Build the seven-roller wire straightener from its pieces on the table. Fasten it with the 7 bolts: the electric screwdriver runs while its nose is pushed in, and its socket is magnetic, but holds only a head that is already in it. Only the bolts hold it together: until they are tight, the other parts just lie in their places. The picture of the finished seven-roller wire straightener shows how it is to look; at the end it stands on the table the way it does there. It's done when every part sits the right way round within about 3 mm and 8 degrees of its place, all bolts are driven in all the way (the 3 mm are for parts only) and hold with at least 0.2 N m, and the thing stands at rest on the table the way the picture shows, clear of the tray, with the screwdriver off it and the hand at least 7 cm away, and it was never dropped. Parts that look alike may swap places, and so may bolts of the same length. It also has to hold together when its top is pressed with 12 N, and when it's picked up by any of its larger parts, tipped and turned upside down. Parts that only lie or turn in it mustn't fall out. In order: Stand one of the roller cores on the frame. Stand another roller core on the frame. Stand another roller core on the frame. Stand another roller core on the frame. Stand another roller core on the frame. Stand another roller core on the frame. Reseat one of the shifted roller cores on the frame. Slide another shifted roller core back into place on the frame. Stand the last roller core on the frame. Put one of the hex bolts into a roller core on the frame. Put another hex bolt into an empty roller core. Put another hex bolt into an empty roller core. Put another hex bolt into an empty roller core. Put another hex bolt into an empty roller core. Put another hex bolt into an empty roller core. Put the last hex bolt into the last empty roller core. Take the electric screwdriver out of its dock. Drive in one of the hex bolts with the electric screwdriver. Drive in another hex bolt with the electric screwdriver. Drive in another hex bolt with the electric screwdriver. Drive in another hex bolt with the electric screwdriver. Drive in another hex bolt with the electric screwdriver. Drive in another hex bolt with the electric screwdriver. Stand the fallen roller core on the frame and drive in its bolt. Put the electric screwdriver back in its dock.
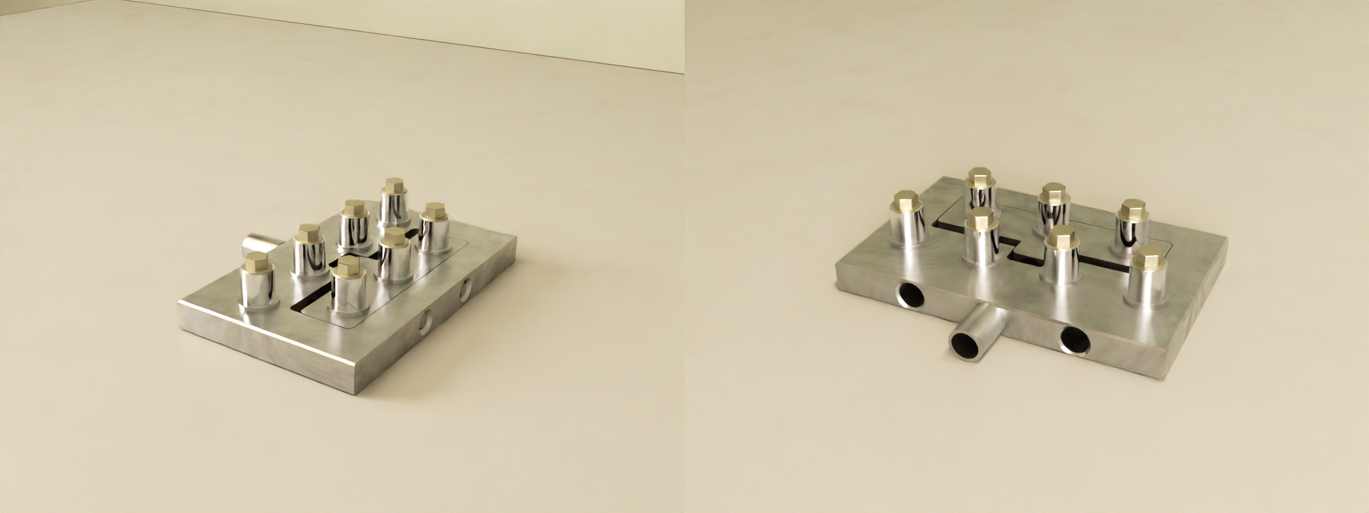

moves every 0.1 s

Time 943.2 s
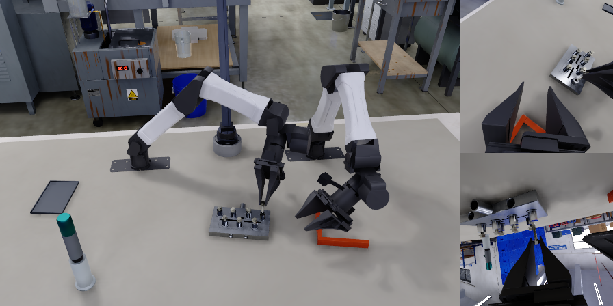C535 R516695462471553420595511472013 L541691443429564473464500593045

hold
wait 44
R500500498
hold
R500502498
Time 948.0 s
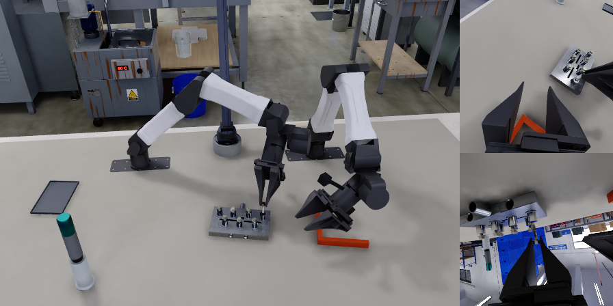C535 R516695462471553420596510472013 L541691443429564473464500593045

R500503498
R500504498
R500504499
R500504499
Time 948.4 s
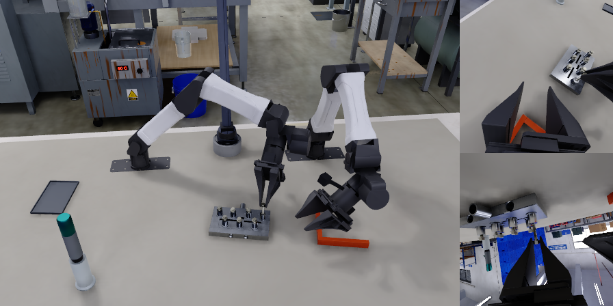C535 R516696462471553420596510472013 L541691443429564473464500593045

hold
R500503498
R500502498
hold
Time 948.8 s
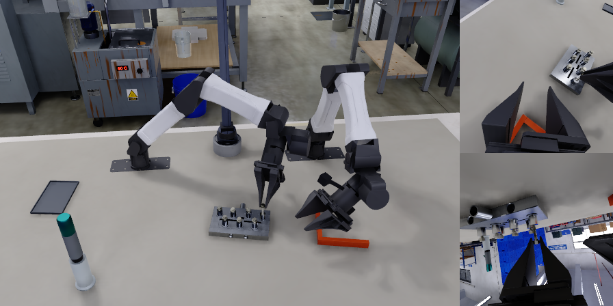C535 R516697463471553420596510472013 L541691443429564473464500593045

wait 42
R500501498
R500502498
R501504498
R501506499
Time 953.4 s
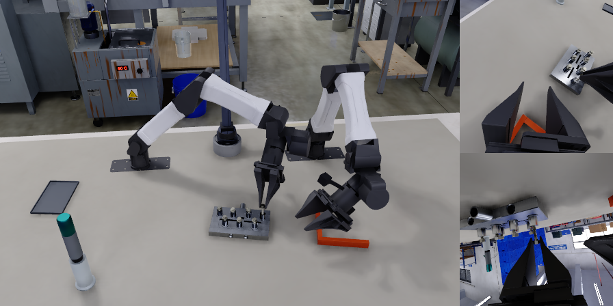C535 R516697463471553420596510472013 L541691443429564473464500593045

R502508499
R502509499
R502509499
R501508499
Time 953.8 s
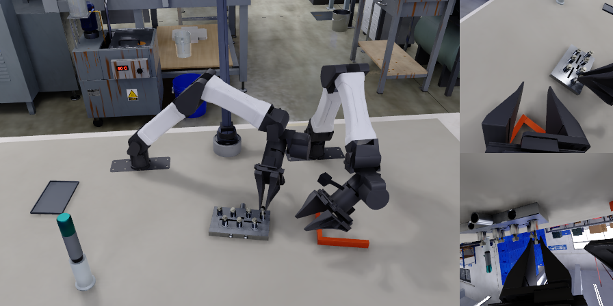C535 R516700463471553420596511473013 L541691443429564473464500593045

R500507499
R500506499
hold
hold
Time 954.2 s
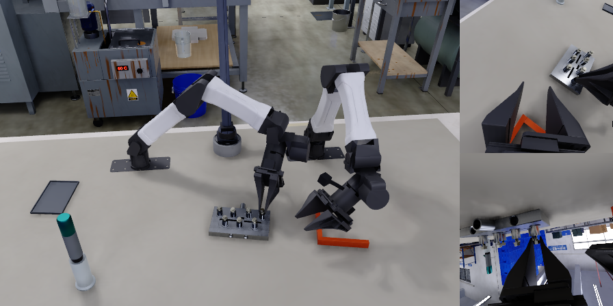C535 R516702463471553420596511473013 L541691443429564473464500593045

hold
R501500498
hold
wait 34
R501500498498500500514
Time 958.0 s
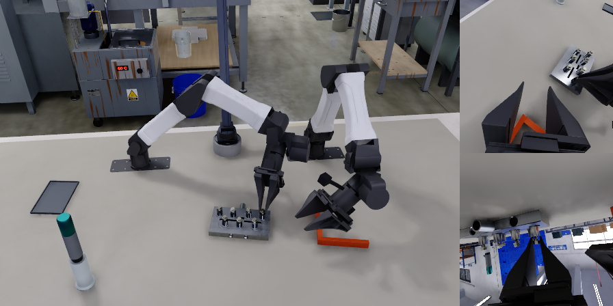C535 R516702463471553420596511473013 L541691443429564473464500593045

R501500498498500500507
hold
hold
hold
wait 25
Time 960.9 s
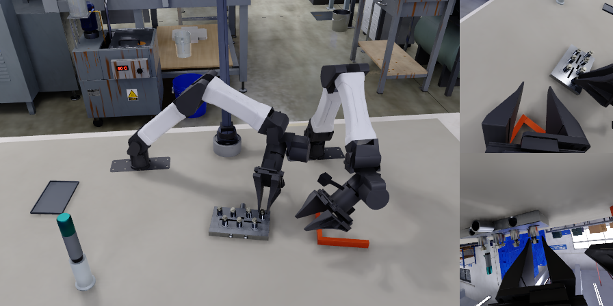C535 R517702463471552420596511473020 L541691443429564473464500593045

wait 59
R500499499 L502499499
R500497499 L506497498500498500500
R499493498 L514494496500496500495
R498488497499500501500 L524490495500493501500
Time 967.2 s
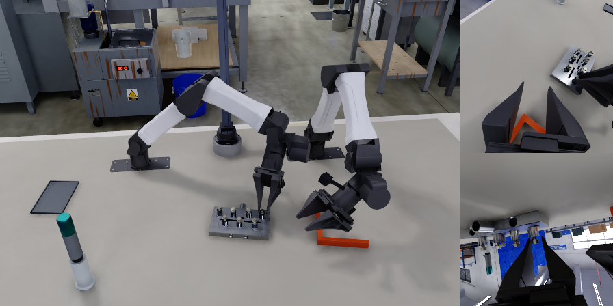C535 R517702463471552420596511473020 L542691442429564472463501593040

R496484493500499504500 L529486493500492501500
R491482488502498508500 L526486494500492501500
R485483483504496515500 L518488496501494501500
R477487478506494521500 L510492499
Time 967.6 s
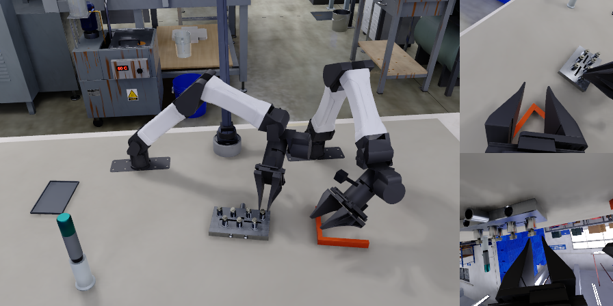C535 R516697460470552420595513473020 L550688440432564465456502590040

R472491475509493526505
R469493473510492529500 L501497501
R468493472511491531500
R466492473512491531500
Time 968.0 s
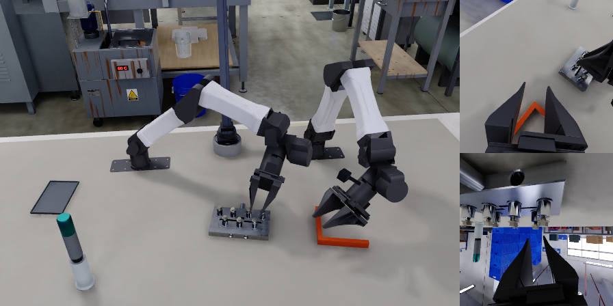C535 R509695452463552423592534479025 L551687440432564465455501589040

R465492474513490532504
R465491475514490531500
R465491476515490531500
R465491476516491530500
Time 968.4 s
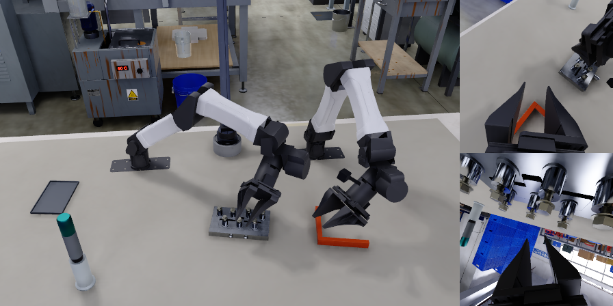C535 R500693444456551426581558491029 L551687440432564465455501589040

R464491477516491530504
R464491478517491529500
R463491479518491529500
R463490479518491528500
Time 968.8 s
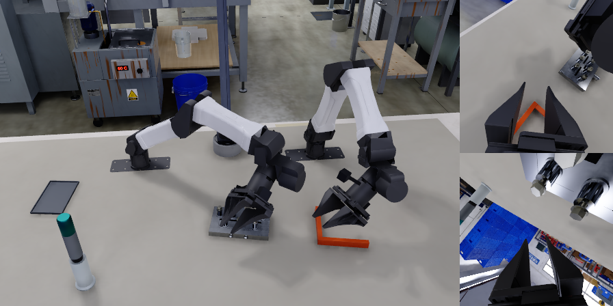C535 R490692437448550431565575506033 L551687440432564465455501589040

R464489479518491527503
R463490480518491527500
R464490481519491526500
R464491481520491526500
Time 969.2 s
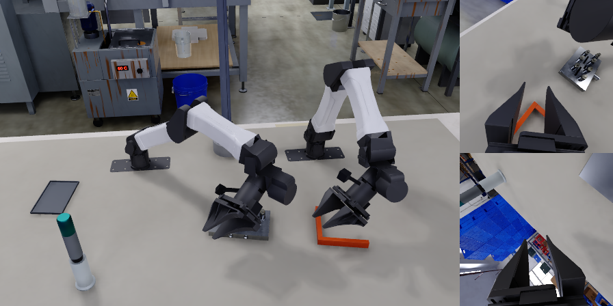C535 R481690431442549435550585520036 L551687440432564465455501589040

R464491481520491525504
R464491482521491525500
R464491483522492525500
R465489483522492523500
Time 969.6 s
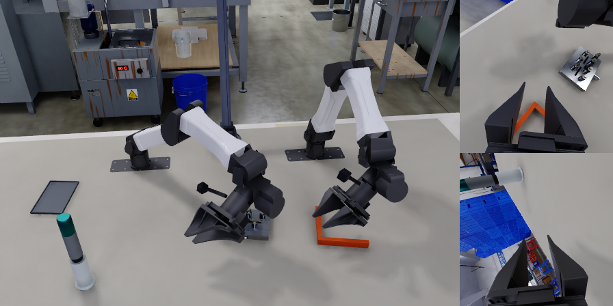C535 R469688426435548441527587542040 L551687440432564465455501589040

R464489484523492523503
R464491485524492523500
R464491486524492522500
R464489486524492521500
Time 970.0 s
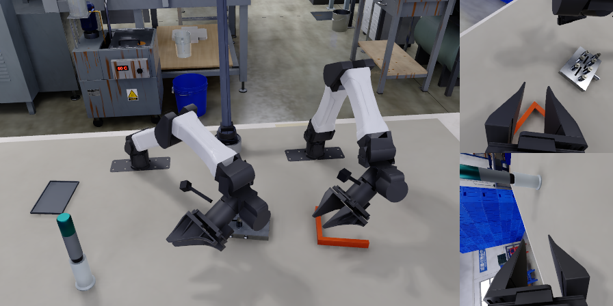C535 R460686422430547447511581558043 L551687440432564465455501589040

R463488487524492520504
R463486487524492519500
R464487488524492519500
R464487488524492518500
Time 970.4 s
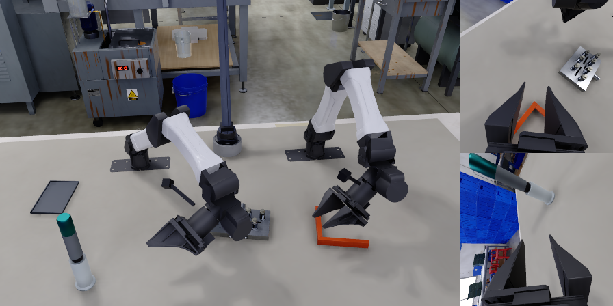C535 R447684419424546455493563577047 L551687440432564465455501589040

R464487489525492517503
R464487490525492516500
R465487491525492516500
R465488492526493515500
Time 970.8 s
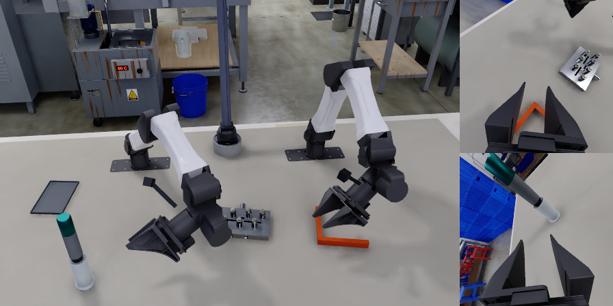C535 R435682417419545462481541589050 L551687440432564465455501589040

R464489492526493515505
R464489493526493514500
R464489495527493514500
R466489495526493512500
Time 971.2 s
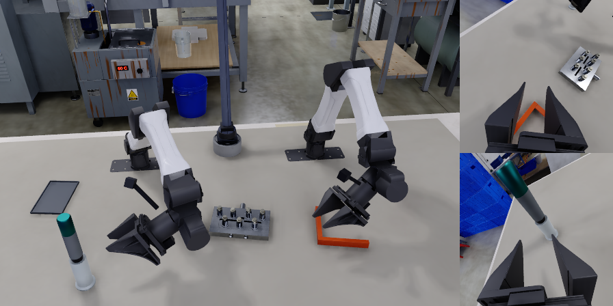C535 R424680417415544470474515595055 L551687440432564465455501589040

R471489495523494511500
R479491495518494509500
R486493496513495507500
hold
